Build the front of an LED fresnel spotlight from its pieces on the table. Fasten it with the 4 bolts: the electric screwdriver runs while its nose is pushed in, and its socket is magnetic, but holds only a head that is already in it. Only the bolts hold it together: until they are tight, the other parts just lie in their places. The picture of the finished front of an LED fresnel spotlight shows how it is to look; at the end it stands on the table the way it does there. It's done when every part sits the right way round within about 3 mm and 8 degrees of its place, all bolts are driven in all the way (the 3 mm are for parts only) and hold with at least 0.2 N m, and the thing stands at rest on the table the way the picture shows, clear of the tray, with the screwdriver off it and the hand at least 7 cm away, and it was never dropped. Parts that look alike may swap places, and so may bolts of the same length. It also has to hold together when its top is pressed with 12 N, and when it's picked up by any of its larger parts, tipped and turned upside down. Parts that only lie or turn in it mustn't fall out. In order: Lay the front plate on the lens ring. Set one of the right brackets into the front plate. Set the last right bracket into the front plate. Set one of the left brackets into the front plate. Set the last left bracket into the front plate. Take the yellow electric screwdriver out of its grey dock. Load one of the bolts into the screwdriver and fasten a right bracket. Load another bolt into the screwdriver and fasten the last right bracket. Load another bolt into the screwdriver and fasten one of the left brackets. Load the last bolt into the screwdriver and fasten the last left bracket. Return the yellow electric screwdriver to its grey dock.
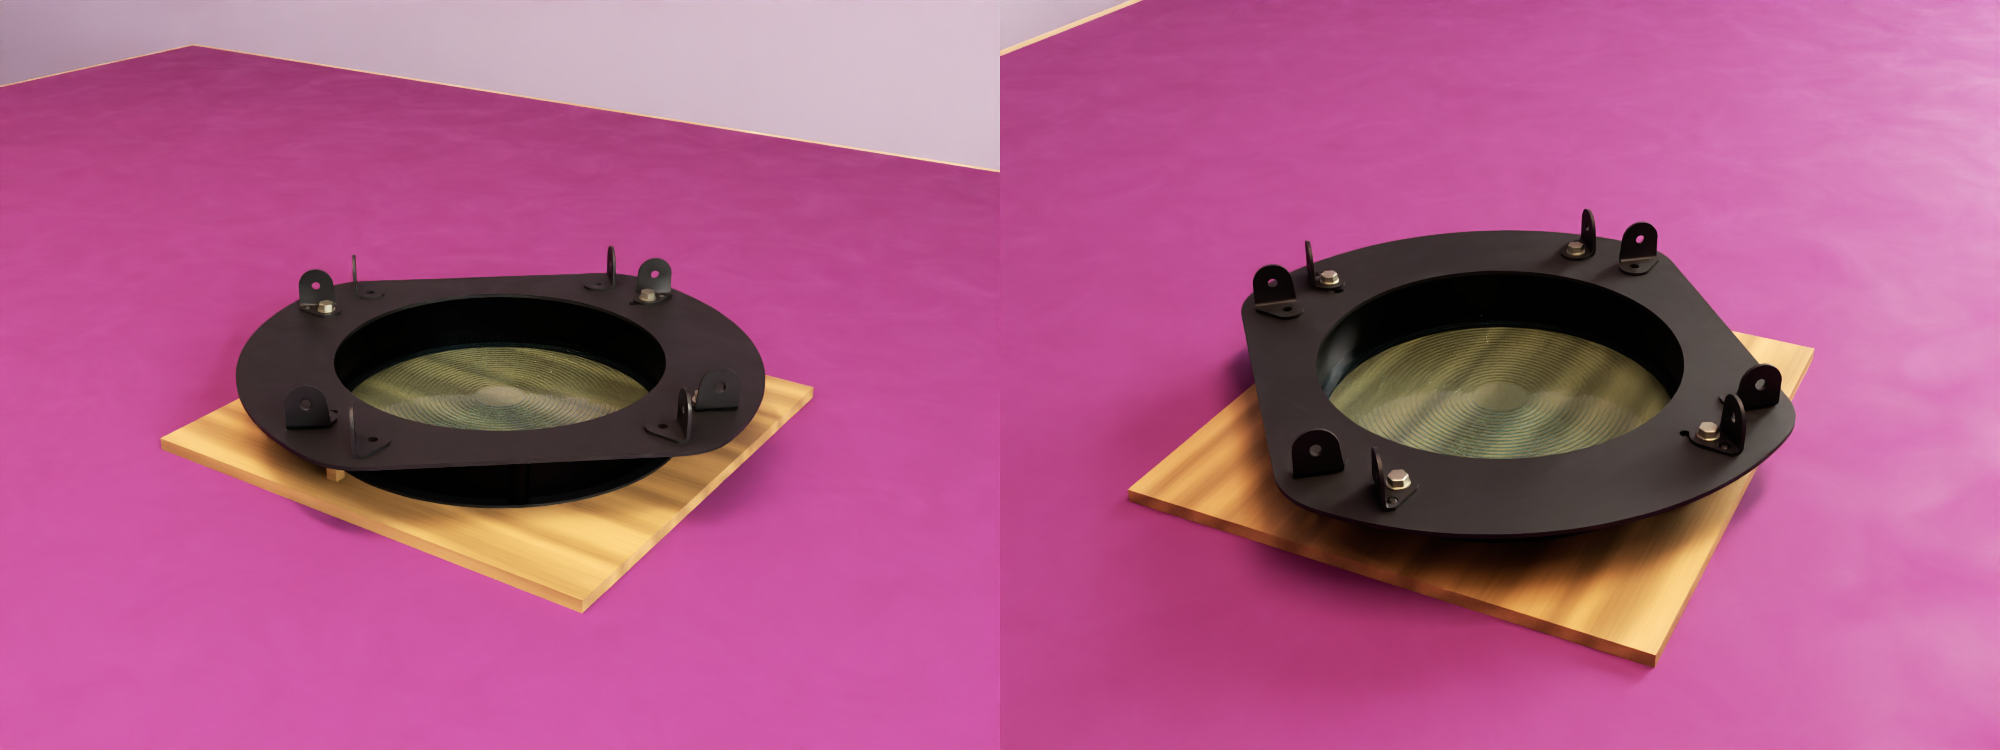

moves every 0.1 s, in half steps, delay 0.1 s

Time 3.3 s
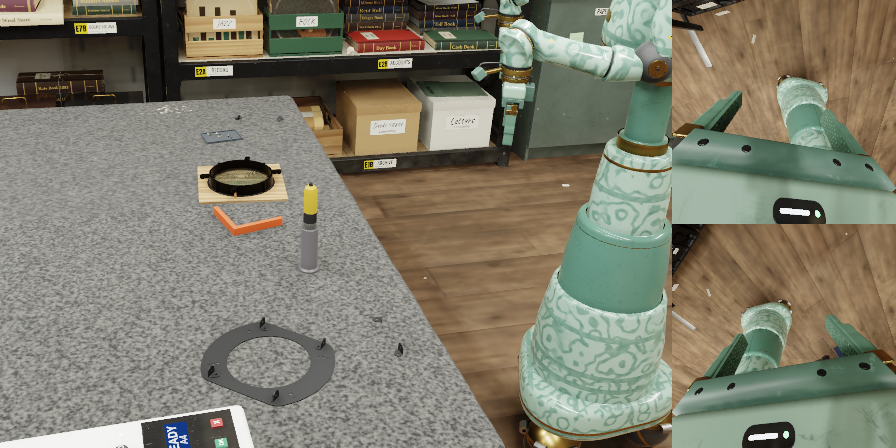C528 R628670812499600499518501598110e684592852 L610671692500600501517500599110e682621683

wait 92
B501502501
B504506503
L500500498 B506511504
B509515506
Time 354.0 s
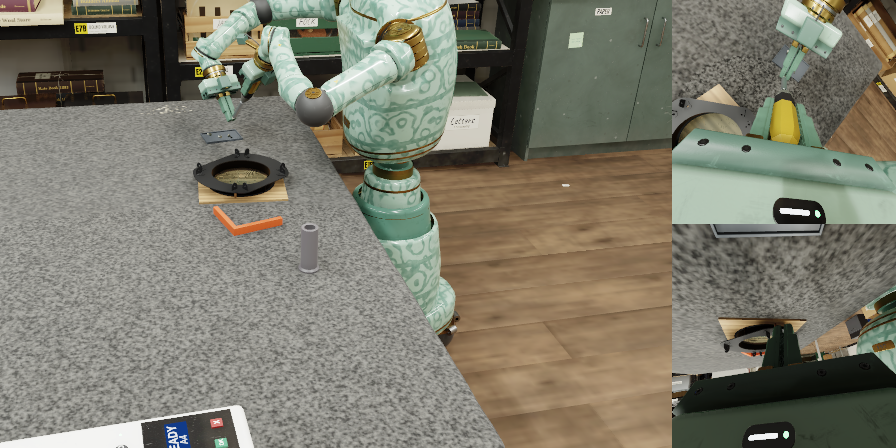C528 R436717821538578450580500560003e451655908 L449688801462578550565484574029e499664711

L504500500507482490500
L504500502507484490500
L502498504509484490500
L502496504509484490500
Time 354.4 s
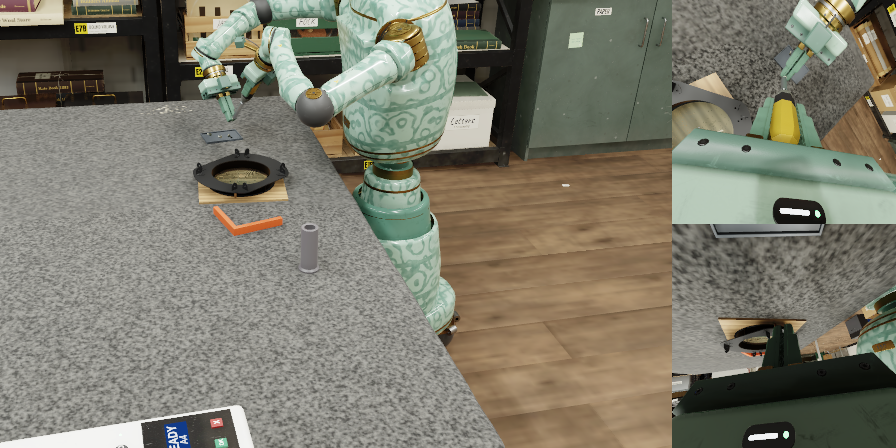C528 R436718821538578450580500560003e451655908 L450688801462578550553475581029e499664710

L500496504507484490500
L498496504507484490500
L496498502509484490500
L496498500510484492500
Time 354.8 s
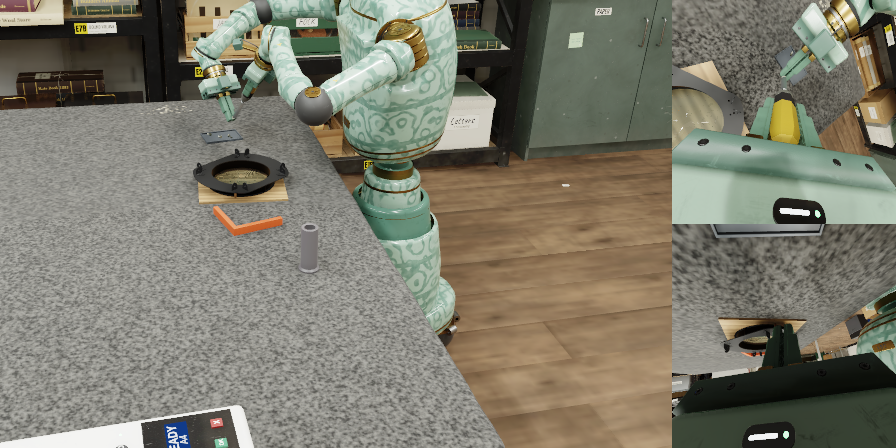C528 R436717821538578450580500560003e451655908 L450688802463578550541466585029e498664711

L498500498508484492500
L500502498506486494500
L502502498492512508500
L504502500477544529500
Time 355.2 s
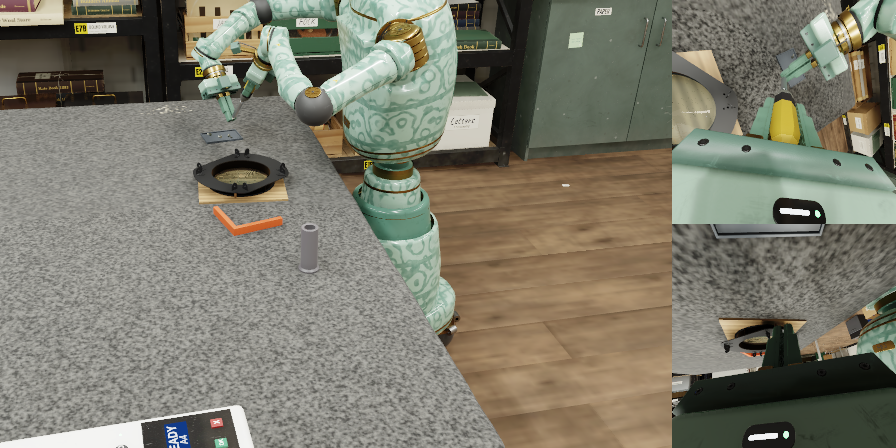C528 R436718821538578450580500560003e451655908 L449688801462578550529459586029e499664711

L502502502468564542500
L500500502466568544500
L500500502466568544500
L500502500466566544500
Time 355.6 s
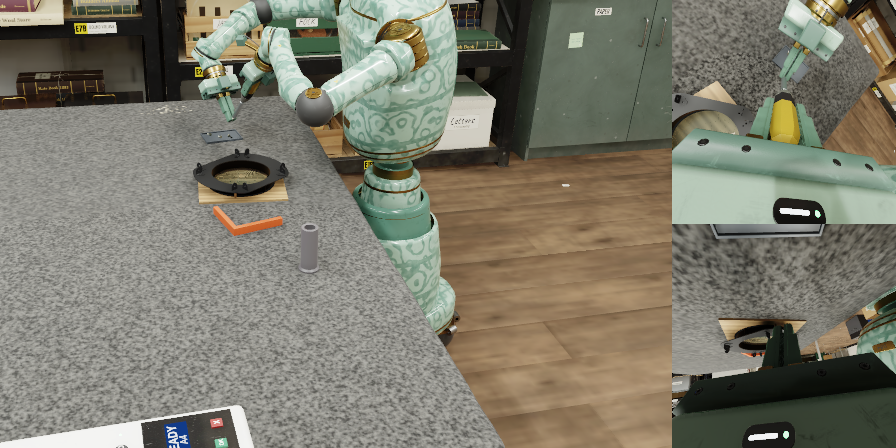C528 R436718821538578450580500560003e451655907 L449688802462578550568487572029e499664711

L500502500466566544500
L500498500470560540500e500506504
L500498500491518510500
L500498500515466479500
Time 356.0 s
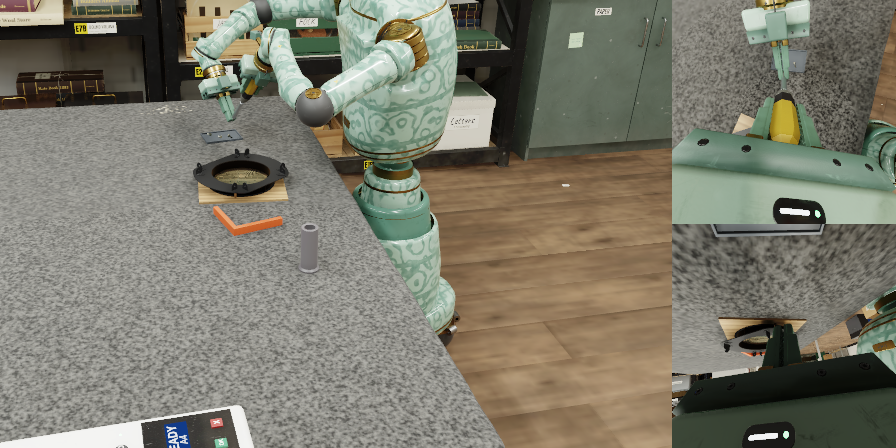C528 R436717821538578450580500560003e451655907 L449688802462578550592526529029e499665711

L502498500530438462500
L502498500530436460500
L500498500521458473500
hold
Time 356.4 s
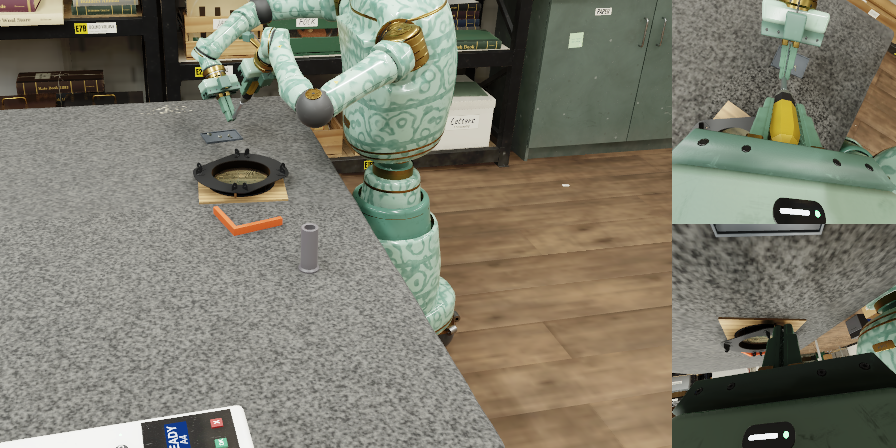C528 R436717821538578450580500560003e451655907 L449688802462578550578498562029e499665711

hold
L502498500
hold
hold
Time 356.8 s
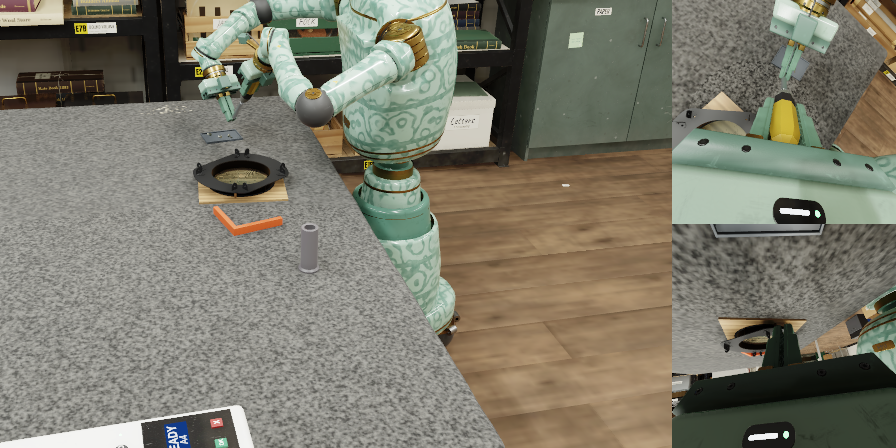C528 R436717821538578450580500560003e451655907 L449688802462578550573492567029e499665711

hold
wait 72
R502500500500500500515
R502500500500500500509
hold
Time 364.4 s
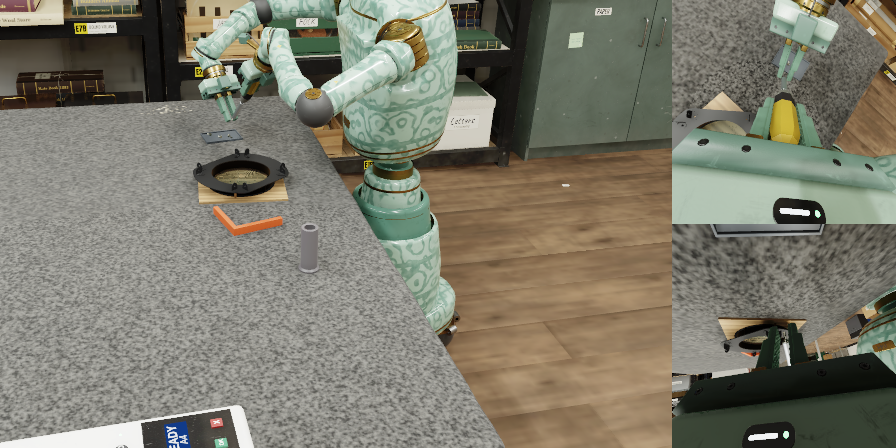C528 R436718821538578450580500560016e451655907 L449688802462578550573492567029e499665711

hold
R498492504 L504492498
R491480512 L511482489
R481480525506500506500 L519476477496498496500
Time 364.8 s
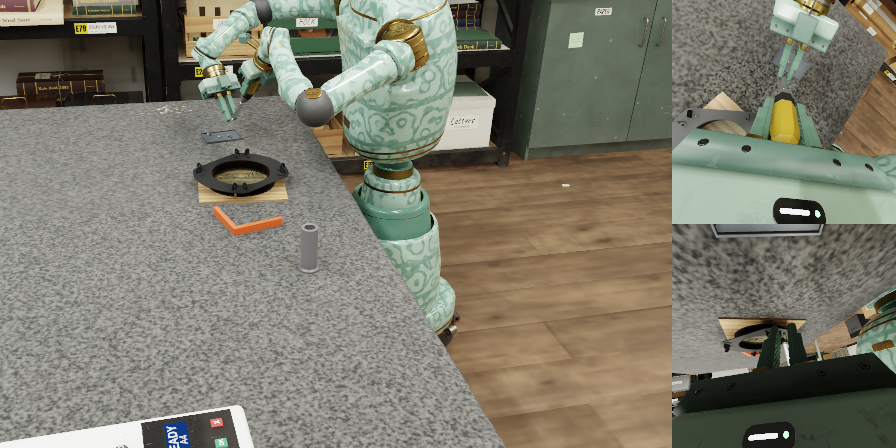C528 R436717821538578450580500560012e451655908 L449688801462578550573492567029e499664711

R474494541521500515500 L528478463488500491500
R469514552535500526500 L536484450479500483500
R465532558546502534500 L541490442473500479500
R465544558550502538500 L543492436469500478500
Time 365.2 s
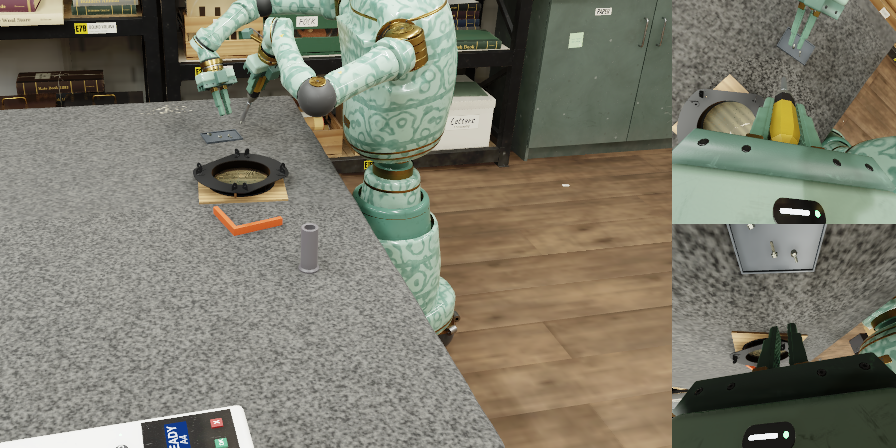C528 R429717830526590465580500560012e451650909 L456684793469586541572493569029e500656706

R467552556550502538500 L543494436469500476500
R472554545544500534500 L541494436469500476500
R484552531529500523500 L541492438469500476500
R491548518517500513500 L541490440469500476500
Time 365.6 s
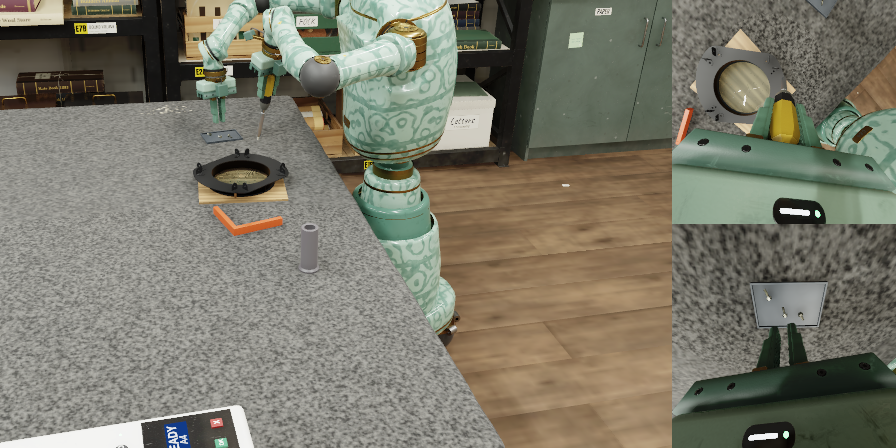C528 R423728841503600496581500559012e449646905 L464683779485597520572497570029e502643703

R497544510 L541492442471500477500
R500534504 L536500450475500481500e506470498
R502522502 L523512471483500489500
R502510500 L511518487
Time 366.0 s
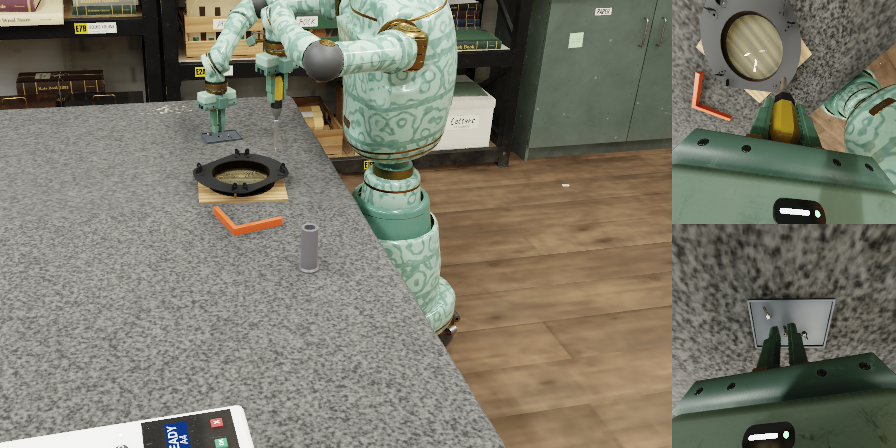C528 R422736843500600500581500559012e448649902 L472683768499600502571499570029e503633702

R502504500 L504514498
R502500500 L502508500
L502502500500500498500
hold
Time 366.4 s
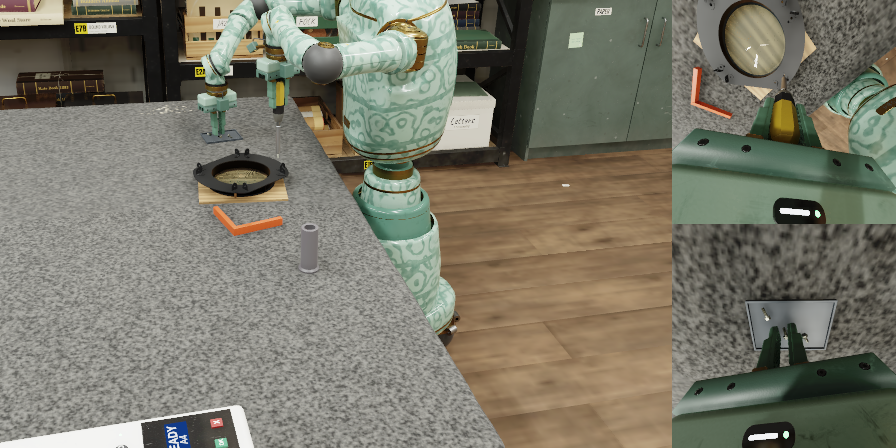C528 R422737843499600500581500559012e448650902 L473686767501600500571499570029e503635702

hold
hold
hold
hold
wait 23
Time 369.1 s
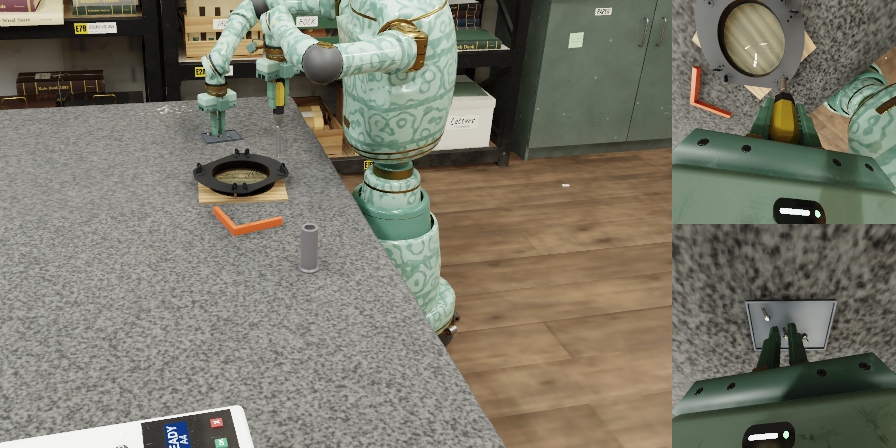C528 R422737843499600500581500559012e448650902 L473686767501600500571499570029e503635702

hold
hold
hold
hold
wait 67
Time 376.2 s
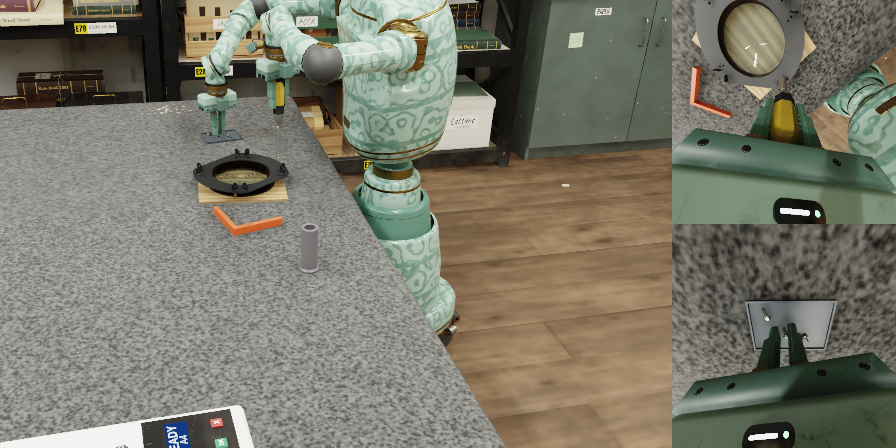C528 R422737843499600500581500559012e448650902 L473686767501600500571499570029e503635702

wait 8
L502506500
L504516498
L504524498
L502526498
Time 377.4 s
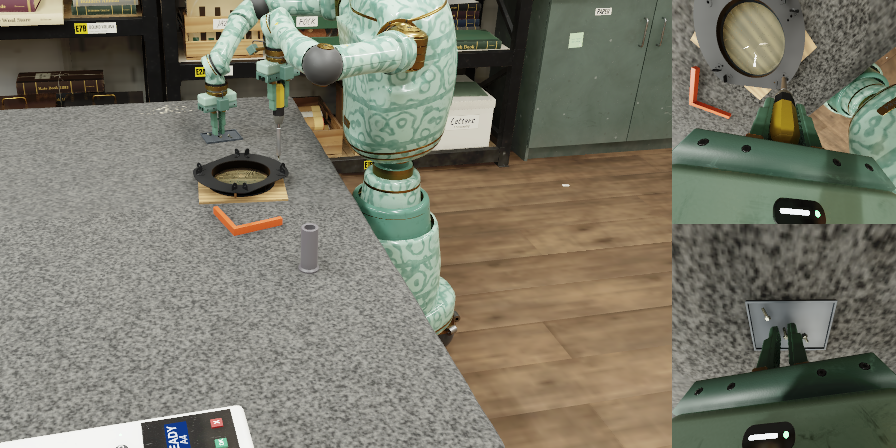C528 R422737843499600500581500559012e448650902 L473688767501600500571499570029e503636702

L502524498
L502518500
L502510500
L502508500
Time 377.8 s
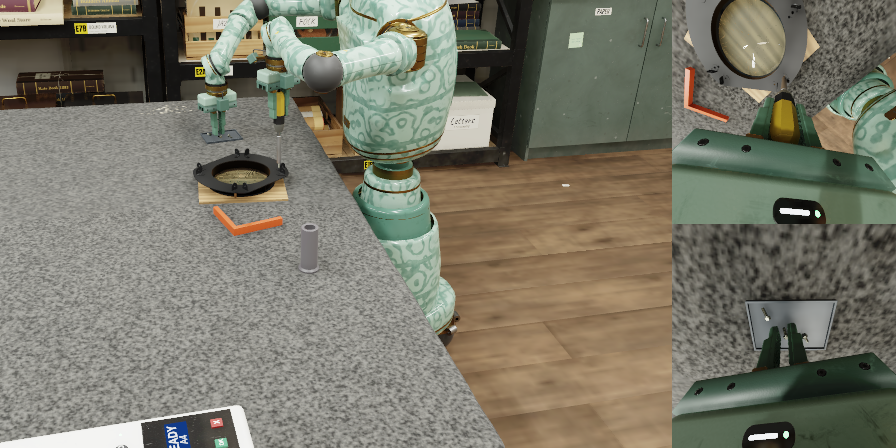C528 R422737843499600500581500559012e448650902 L473694766501600500571499570029e503640701

L502504500
hold
hold
L500498502
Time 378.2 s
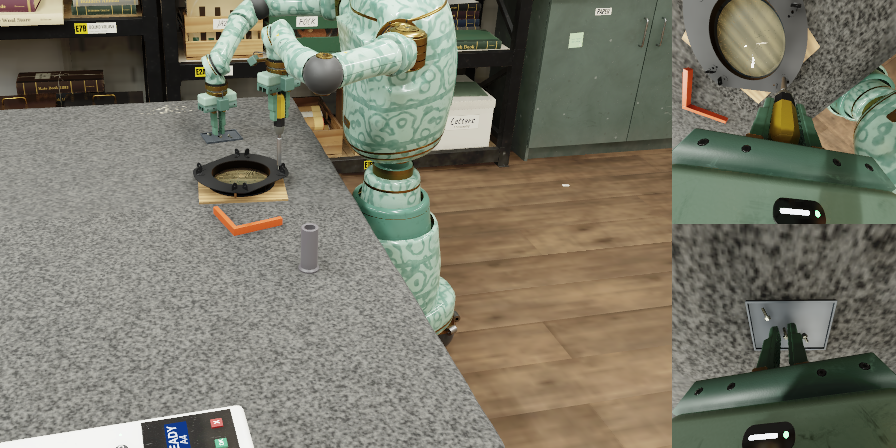C528 R422737843499600500581500559012e448650902 L473695766501600500571499570029e504641701

L500498502
L498498502
L498498500
L500498498
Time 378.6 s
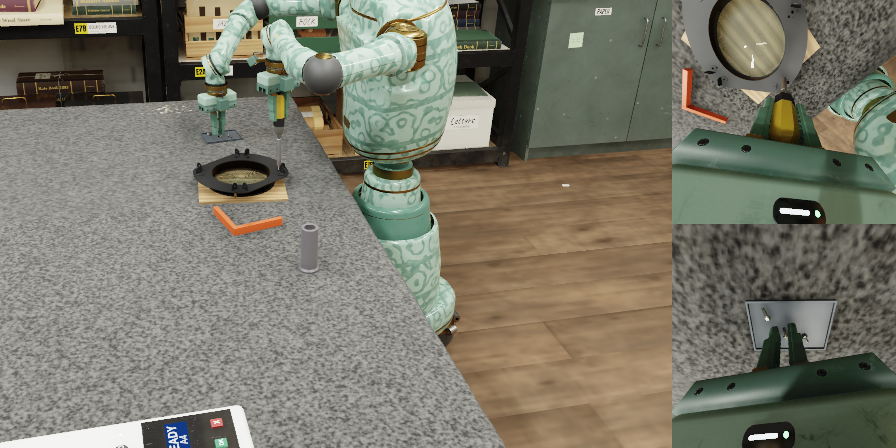C528 R422737843499600500581500559012e448650902 L473695767501600500571499570029e503641702

L502498496
L504498496
L506498498
L506498500
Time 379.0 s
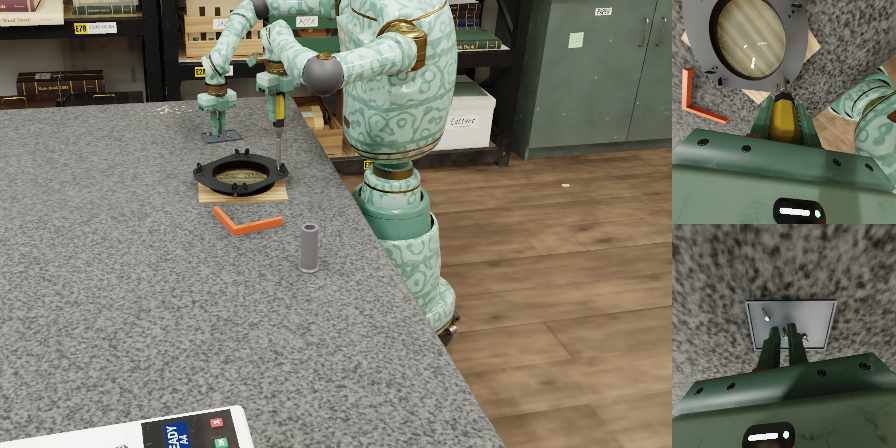C528 R422737843499600500581500559012e448650902 L473695766501600500571499570029e504641701

L506496504498500500500
hold
L502498506
L500498506
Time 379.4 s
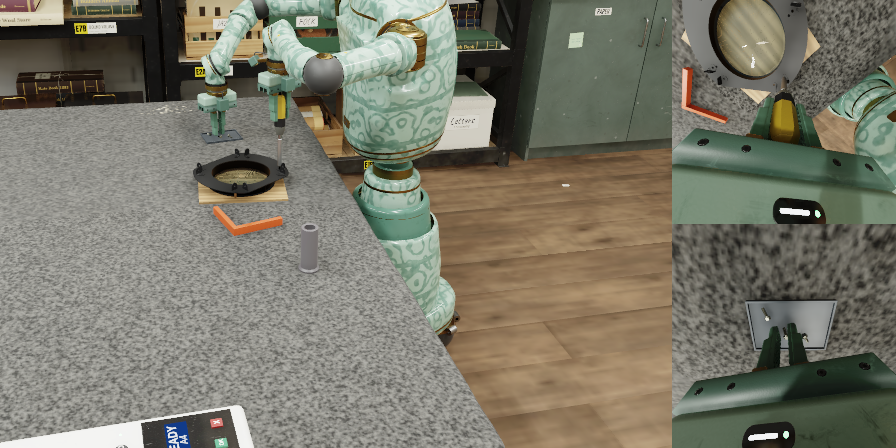C528 R422737843499600500581500559012e448650902 L474695766501600500571500570029e504641701

L498498502
L498500498
L500502496
L502502498
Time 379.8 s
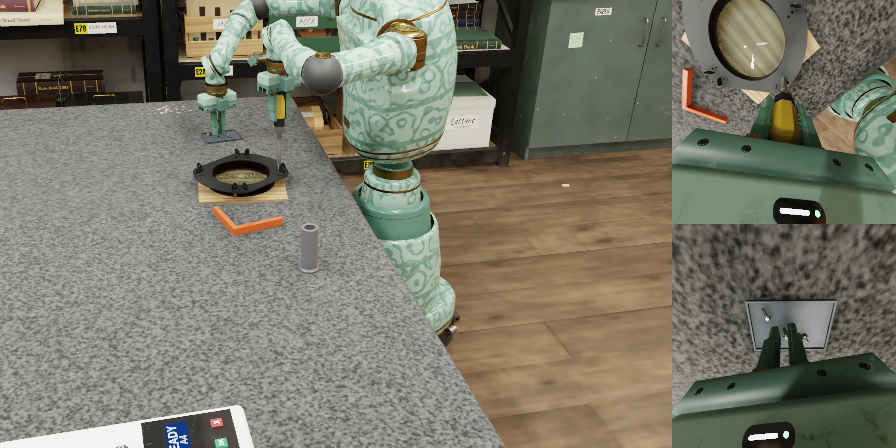C528 R422737843499600500581500559012e448650902 L473695767501600499571500570029e503641702

hold
hold
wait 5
L500500500
L500504500
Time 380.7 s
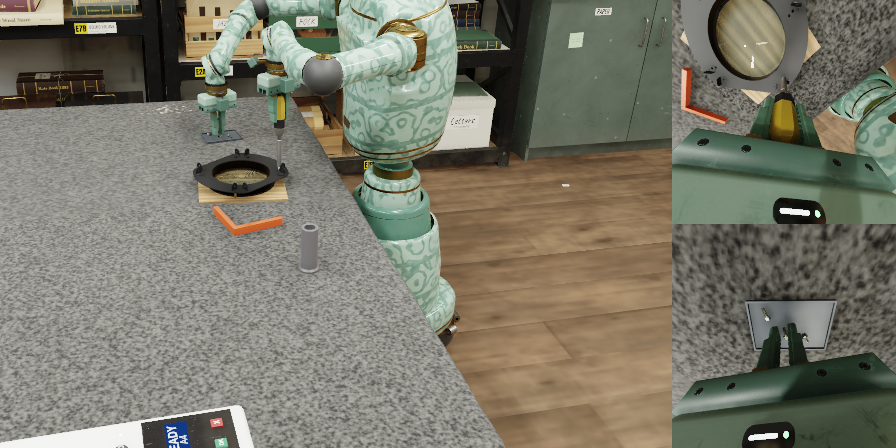C528 R422737843499600500581500559012e448650902 L473696766501600500571500570029e503641701

L502508502
L502510502
hold
L500506500
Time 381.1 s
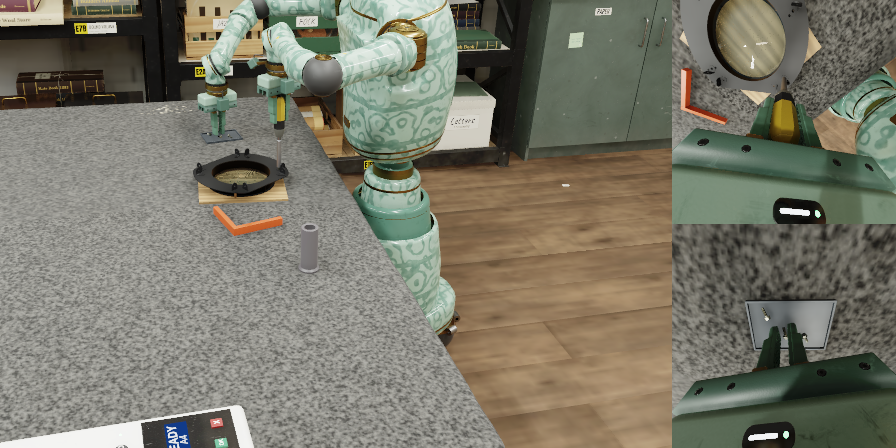C528 R422737843499600500581500559012e448650902 L473697767501600499571500570029e503642702

L502506500
hold
L502506500
L502508498
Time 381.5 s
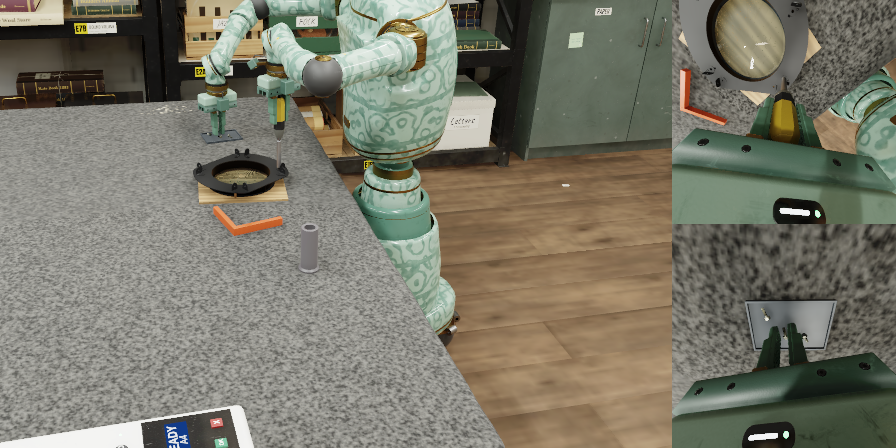C528 R422737843499600500581500559012e448650902 L473697767501600499571500570029e503642702

hold
hold
L502506500
hold
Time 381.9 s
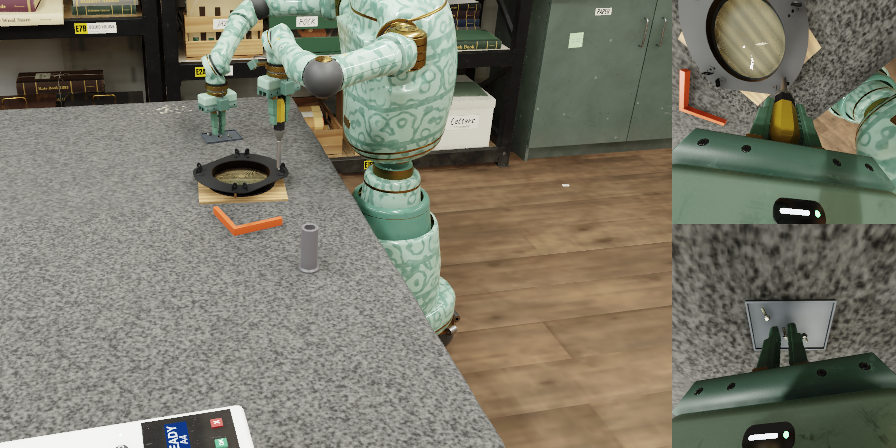C528 R422737843499600500581500559012e448650902 L473698767501600500571500570029e503643701

L502508500
hold
hold
hold
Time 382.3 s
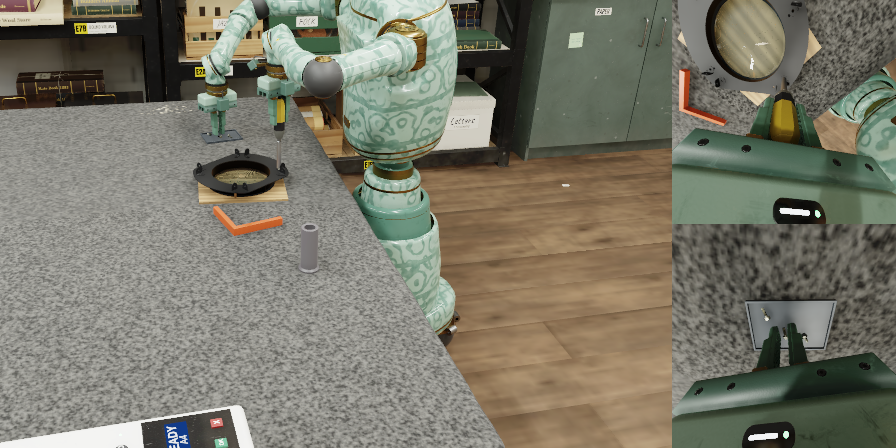C528 R422737843499600500581500559012e448650902 L473698767501600500571500570029e503643701

L502508500
hold
hold
hold
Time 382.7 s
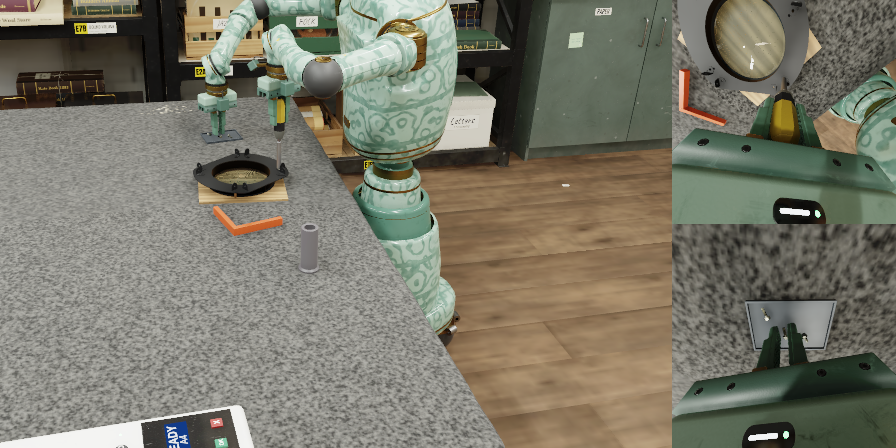C528 R422737843499600500581500559012e448650902 L473698767501600500571500570029e503643702

hold
L502508500
hold
hold
